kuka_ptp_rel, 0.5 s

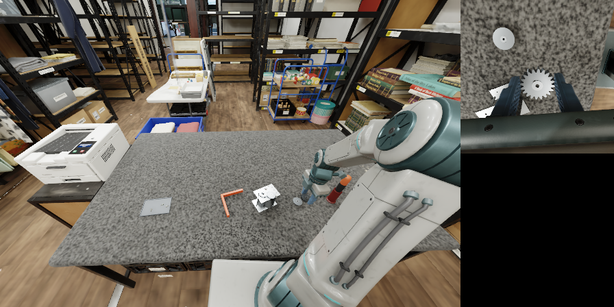R joints 50 18 27 125 -13 39 -113, 405 -178 173, -1 0 -100, -99 -15 1, 43. Torso joints 505. Base. Camera 8 152 765, 75 2 -66, 3 -100 0

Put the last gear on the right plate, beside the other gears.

PTP_REL {A1 -4.97, A2 2.19, A3 7.68, A4 -4.91, A5 -3.89, A6 4.83, A7 -14.42}
GRIP(33.6)
